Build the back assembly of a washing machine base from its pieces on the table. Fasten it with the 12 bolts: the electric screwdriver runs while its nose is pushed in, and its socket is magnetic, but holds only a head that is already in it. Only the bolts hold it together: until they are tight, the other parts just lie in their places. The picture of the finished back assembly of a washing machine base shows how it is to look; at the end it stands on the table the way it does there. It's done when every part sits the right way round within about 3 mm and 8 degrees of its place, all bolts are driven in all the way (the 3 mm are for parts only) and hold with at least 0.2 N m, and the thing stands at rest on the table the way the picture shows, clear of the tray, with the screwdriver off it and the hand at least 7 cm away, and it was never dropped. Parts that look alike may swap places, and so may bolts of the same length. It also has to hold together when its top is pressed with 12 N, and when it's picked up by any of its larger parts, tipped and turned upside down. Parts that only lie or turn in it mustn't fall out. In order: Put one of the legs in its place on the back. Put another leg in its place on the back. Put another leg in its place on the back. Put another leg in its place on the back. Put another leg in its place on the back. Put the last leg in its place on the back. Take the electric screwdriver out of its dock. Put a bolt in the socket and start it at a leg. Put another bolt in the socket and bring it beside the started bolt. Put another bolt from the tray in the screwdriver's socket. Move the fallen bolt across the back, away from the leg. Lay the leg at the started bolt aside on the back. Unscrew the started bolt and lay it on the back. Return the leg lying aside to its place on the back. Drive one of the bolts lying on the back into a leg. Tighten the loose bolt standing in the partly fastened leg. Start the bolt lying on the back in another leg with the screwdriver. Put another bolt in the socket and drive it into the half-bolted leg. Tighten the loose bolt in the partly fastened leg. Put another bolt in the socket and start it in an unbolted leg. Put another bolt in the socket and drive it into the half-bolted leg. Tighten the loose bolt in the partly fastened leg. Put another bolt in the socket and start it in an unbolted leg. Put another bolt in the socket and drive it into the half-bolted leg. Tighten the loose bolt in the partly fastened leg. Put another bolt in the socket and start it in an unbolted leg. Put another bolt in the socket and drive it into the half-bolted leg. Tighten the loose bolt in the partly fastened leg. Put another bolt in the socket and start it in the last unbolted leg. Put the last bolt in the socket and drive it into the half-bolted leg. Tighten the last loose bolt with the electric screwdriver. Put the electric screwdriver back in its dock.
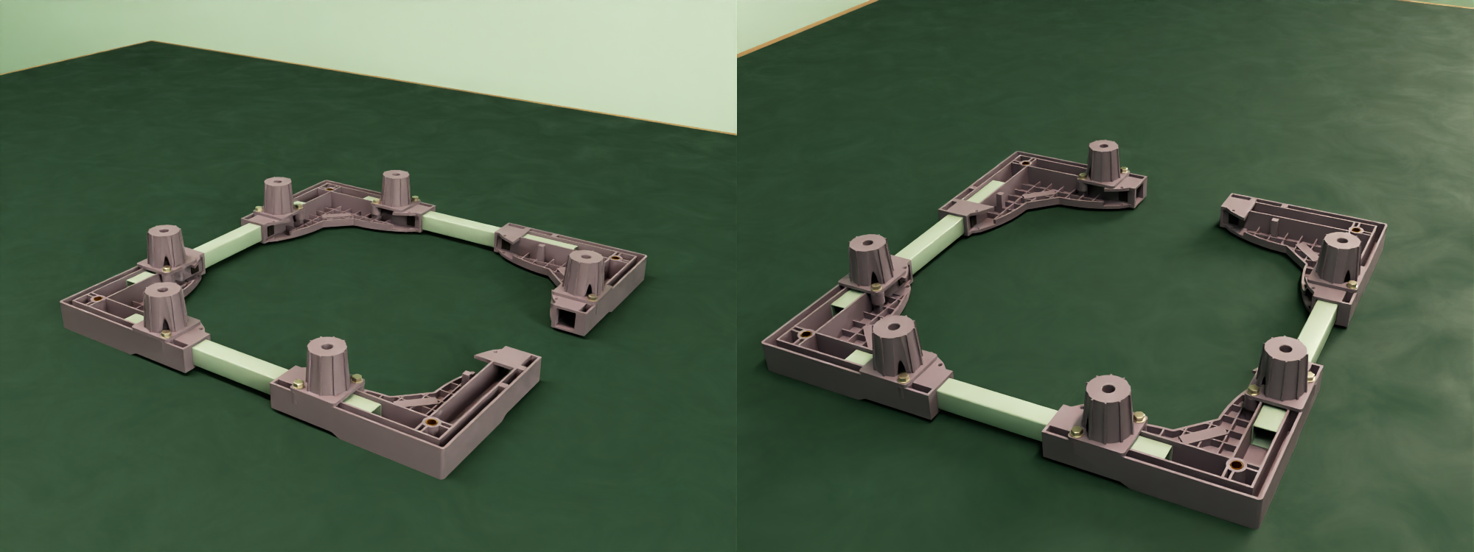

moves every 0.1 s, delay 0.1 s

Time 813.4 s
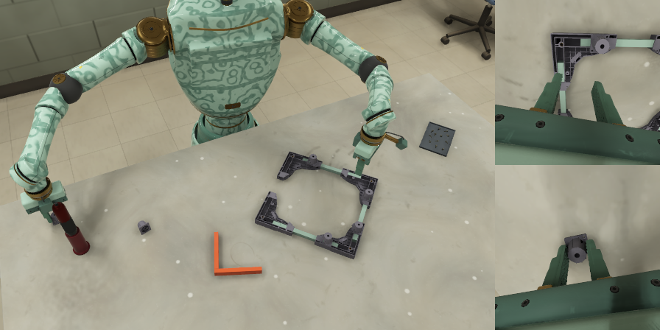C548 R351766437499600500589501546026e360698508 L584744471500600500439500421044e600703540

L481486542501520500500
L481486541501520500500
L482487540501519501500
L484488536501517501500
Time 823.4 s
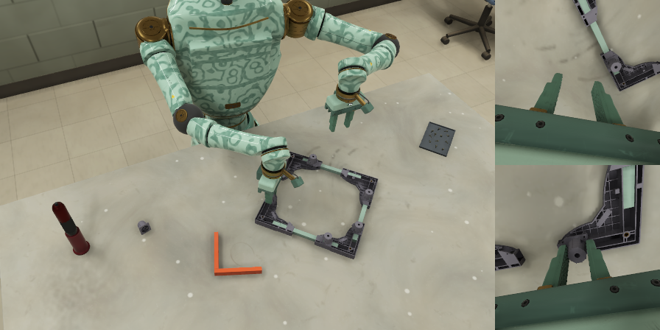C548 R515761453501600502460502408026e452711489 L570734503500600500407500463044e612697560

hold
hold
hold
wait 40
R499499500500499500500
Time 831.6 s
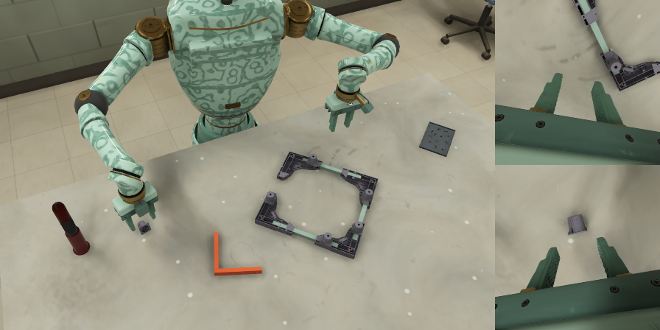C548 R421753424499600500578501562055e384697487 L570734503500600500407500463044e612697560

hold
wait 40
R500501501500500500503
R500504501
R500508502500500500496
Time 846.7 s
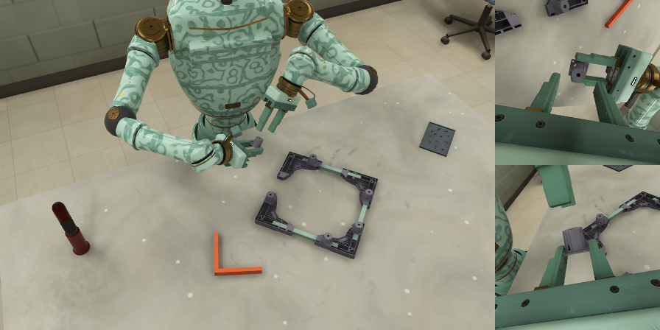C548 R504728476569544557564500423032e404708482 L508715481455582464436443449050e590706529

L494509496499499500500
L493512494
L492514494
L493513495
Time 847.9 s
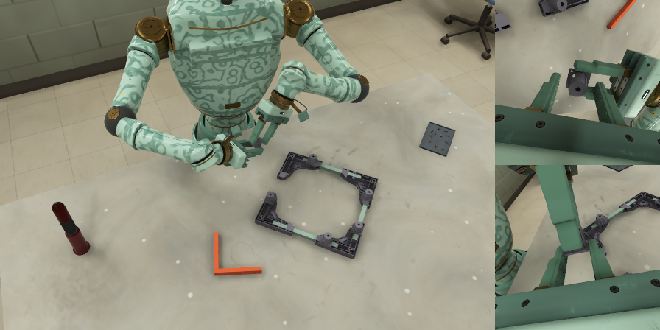C548 R504728476569544557564500423032e404708482 L503724477456582463437442448050e584714528

L500500500499500500460
L500500500500501500475
L500500501500500500500
L500500501
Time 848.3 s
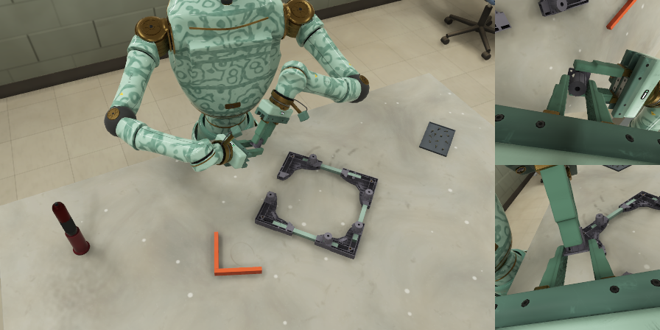C548 R504728476569544557563500423032e404708482 L503724476455581463437442448025e584714528

hold
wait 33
R499499500500500499520
hold
hold
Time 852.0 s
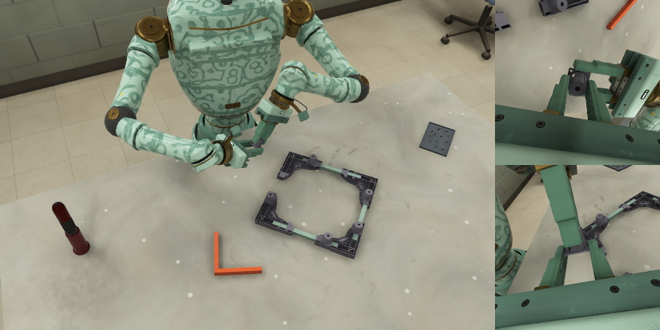C548 R504728476569544557564500423044e404708482 L503724477456582463437442448025e584714528

R500499501
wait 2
R499499500 L501498501
R497498498 L502495502
R493495495 L505492504
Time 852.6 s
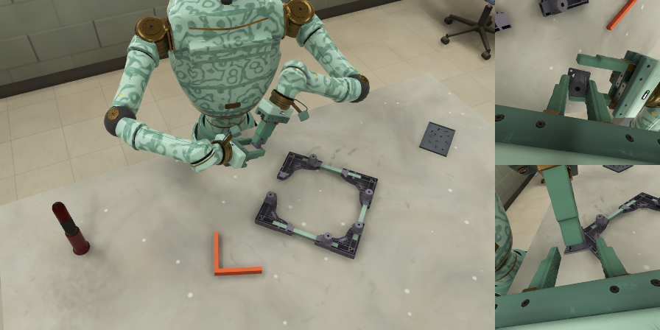C548 R504728476570543557564500423052e403708482 L504723477456581462437442448025e584714528

R488492490 L510490505502498500500
R483491488499499500500e494500502 L516490506505494501500
R478492488495497500500 L525495506509487502500
R474495490489495499500 L533502505514480502500
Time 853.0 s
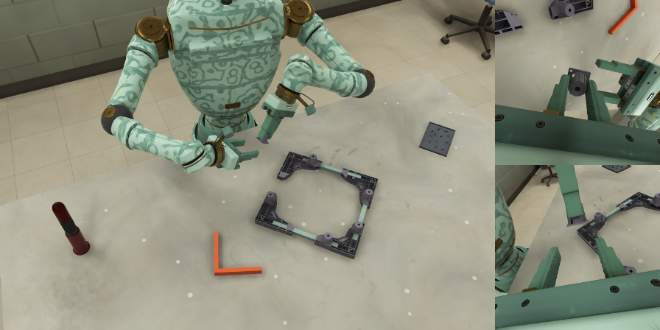C548 R498725471569544557564498423052e401707483 L509720479457583464442444441025e588710530

R471498495482491498500 L540509502518474503500
R468503499476487499500e483496504 L544514500520470503500
R467506500473483499500 L547516500520468502500
R466508500472481499500 L548517501519467501500
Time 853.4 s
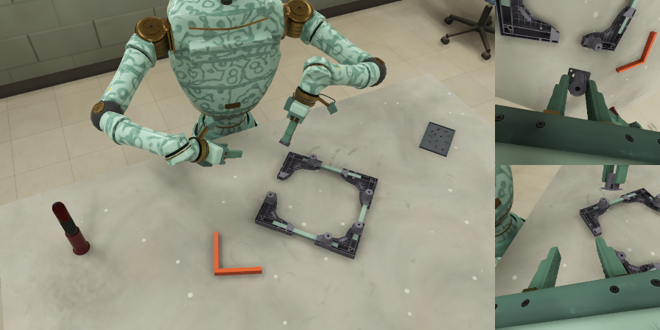C548 R484725469562559552575476438052e394704484 L527725479467590472475463411025e597704537

R465508500471479500500 L548518501518465500500
R465507501472477501500 L546518501516465499500
R464506501474475502500 L547517500515464497500e508493510
R464505500475475503500 L547517500514464497500
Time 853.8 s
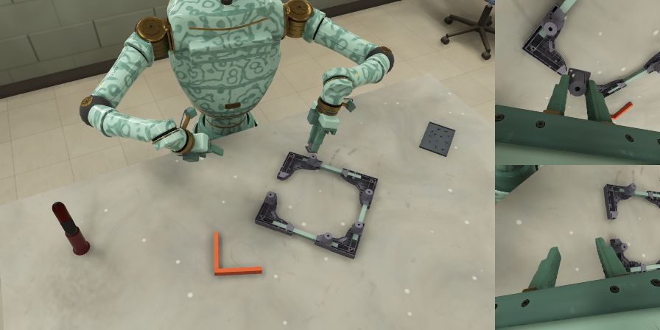C548 R469728469547579540588457480052e386702487 L549733479479596482526488404025e604698544

R464506499476474504500 L547518500513464496500
R463507499478472506500 L546518500512464495500
R463506499480471507500 L543518500510465494500
R463505499481470508500 L539520499508469494500
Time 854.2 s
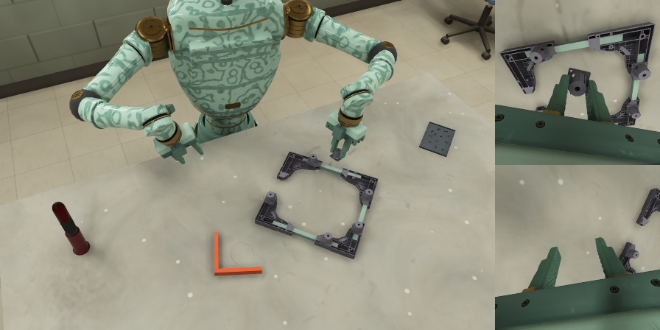C548 R453731468528593525588465530052e379700491 L569741478492599493573502431025e606696547

R462504499482470509500 L530522499506476495500
R464504499484471510500 L521523500504483496500
R467504499487473510500 L510522501502491497500
R473503500490477509500 L503521501
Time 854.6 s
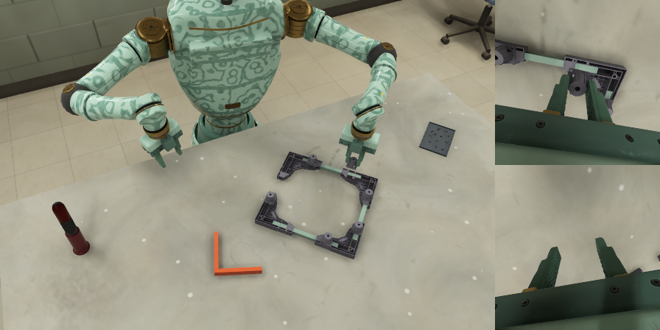C548 R438733467509599508568488572052e372698496 L582751478499600501591501459025e606697547

R481502500494484507500 L500515500
R489501500496490505500 L500509500499500500500
R495500501
L500500501
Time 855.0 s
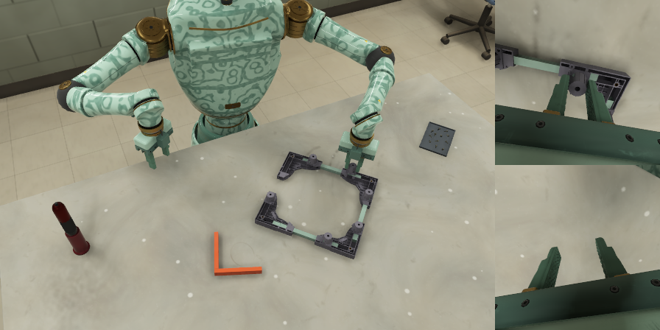C548 R430733467499600499552501586052e368698499 L582757478500600500592500460025e605700547

R500500501500500500500
R500500500
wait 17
L500500500
L500502500500501501500
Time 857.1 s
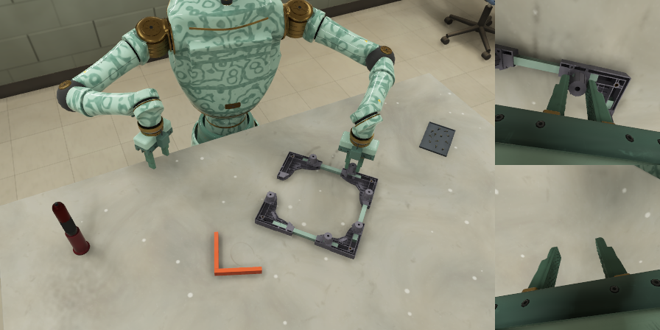C548 R430733467499600499552501586052e368697499 L582757478500600500592500460025e606700547

L500503500
L500503500500502501500
L499504501500502501500
L499504501499502501500
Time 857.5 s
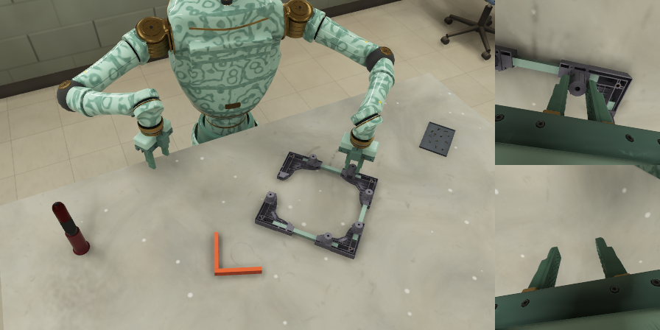C548 R430733467499600499552501586052e368697499 L582758478499600500591501458025e605701547

L500504500499501501500
L500504500
L500504500
L500504500
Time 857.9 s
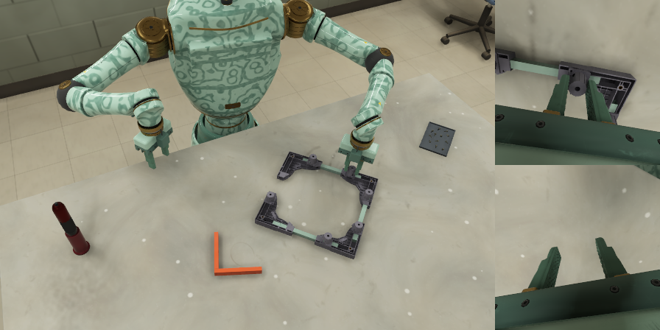C548 R430733467499600499552501586052e368697499 L582760478497600500590502457025e605702548

L500499501
L500499500
hold
hold
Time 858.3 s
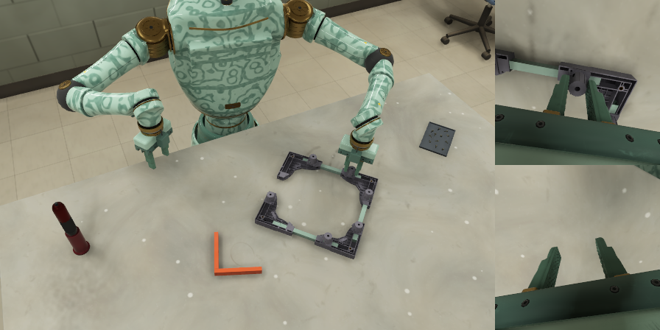C548 R430734467499600499552501586052e368698499 L582761478497600500590502457025e605702548

hold
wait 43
L500499501500499500500
hold
L500500501500499500500
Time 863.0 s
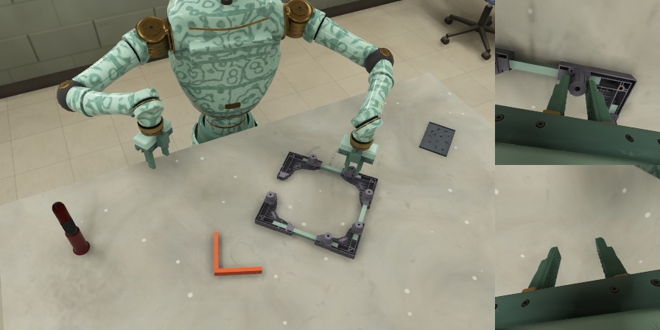C548 R430733467499600499552501586052e368697499 L582761478497600500590502457025e605702548

L500500501500499500519
hold
hold
L500499500
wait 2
L500498501
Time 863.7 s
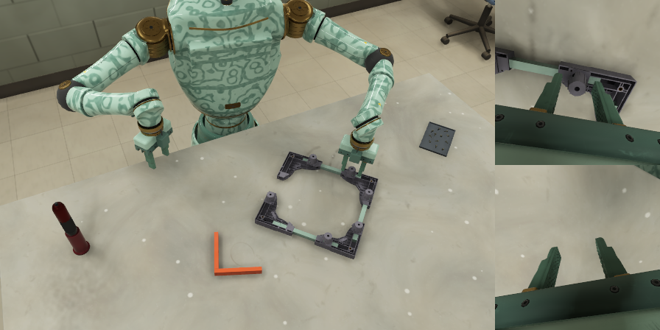C548 R430733467499600499552501586052e368697499 L582761478497600500591502458044e605702548

L500494501
L500488501
L501481502
L502476506
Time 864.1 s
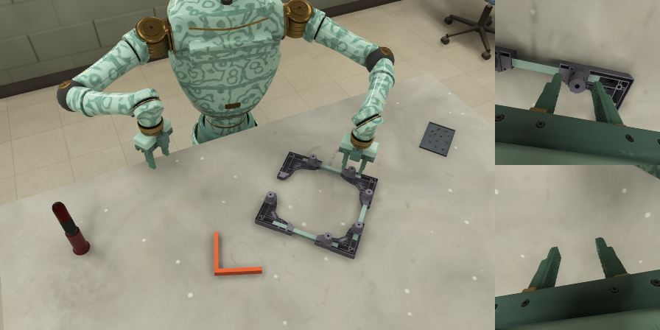C548 R430733467499600499552501586052e368697499 L582758478497600499591502458044e606701548

L503473513
L504474522501501500500
L506475532
L509477538500501499500
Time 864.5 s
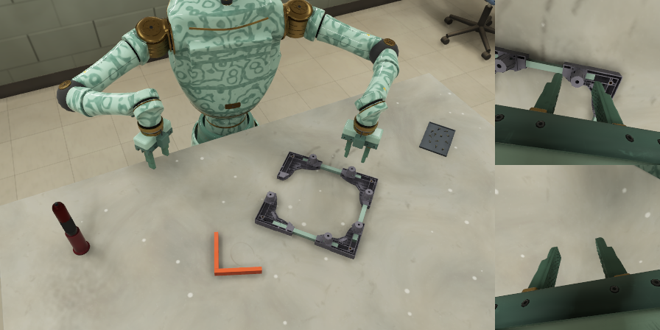C548 R430733467499600499552501586052e368697499 L583747484498600500591502458044e609695553

L510479542
L509481541
L508484537501500500500
L507487531502500499500
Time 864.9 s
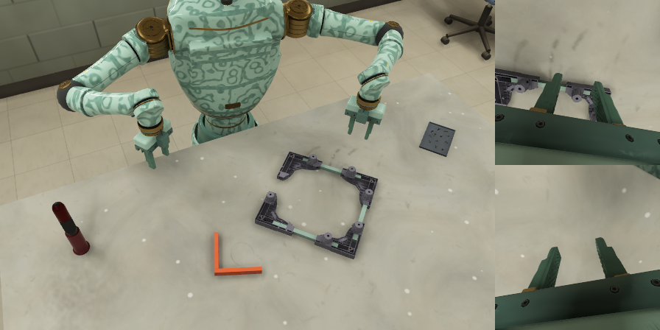C548 R430733467499600499552501586052e368697499 L587738501499600499590501457044e615689569

L505491522
L503495513
L502498506
hold
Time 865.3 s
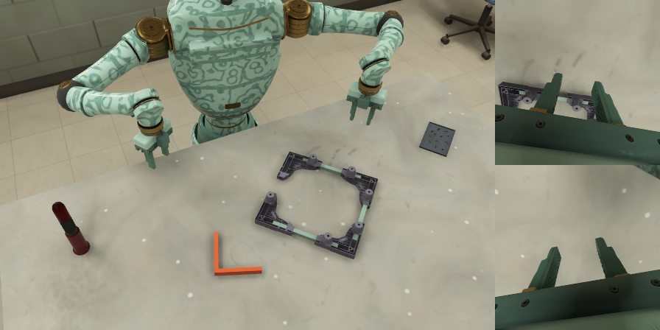C548 R430733467499600499552501586052e368697499 L589734510500600500590500457044e616686578

L500500501500501500500
L499500500
L499500500500500500500
hold
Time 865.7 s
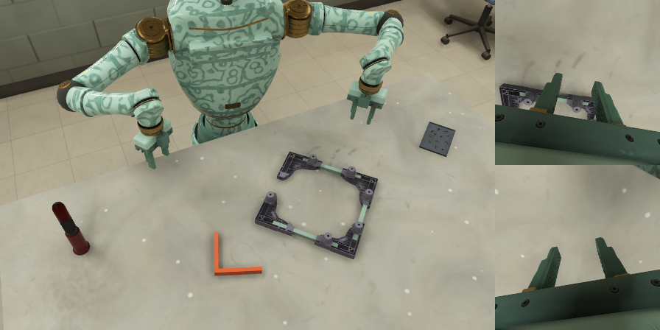C548 R430733467499600499552501586052e368697499 L590734511500600500590500456044e616686578

B501492506
B503477516
B505465525
B506461528
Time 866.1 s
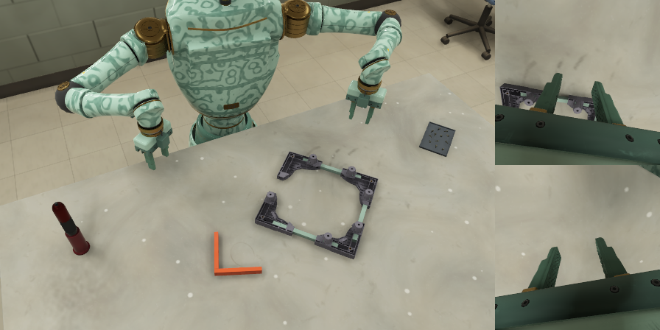C548 R430733465498600499550501587052e366697495 L588734512499600500591501459044e612686580

B505467524
L502500501 B503481514
hold
hold
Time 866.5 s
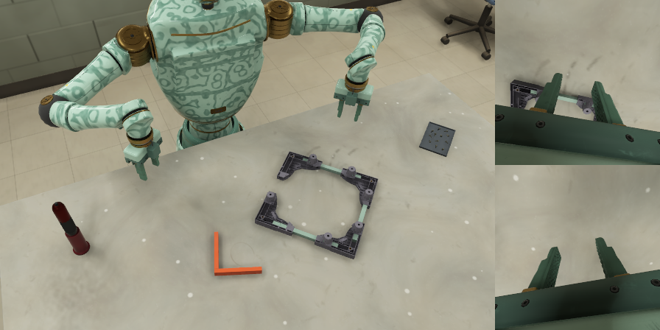C548 R425734456499600500544501590052e360697483 L580734514500600500594500465044e601686584

hold
hold
hold
hold
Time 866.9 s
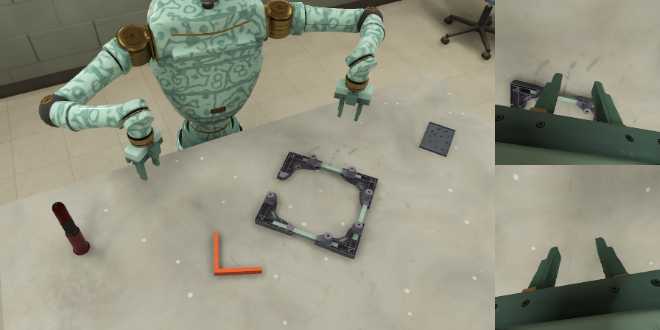C548 R425734456499600499544501590052e360697482 L580734514500600500594500465044e600686584

hold
hold
hold
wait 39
R498497499500501500504
